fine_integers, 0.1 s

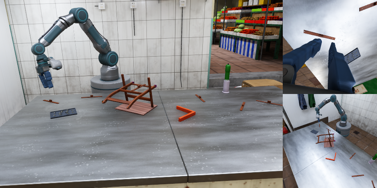R 431 -359 115, 11 19 -98, 50 84 22, 26. Base. Camera 1906 202 534, -95 3 -32, 4 100 -3
43099,-35895,11541,8211,29604,3299,2554,0,0,0

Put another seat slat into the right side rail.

43007,-36651,7492,8241,29585,3163,2553,-1,0,-1
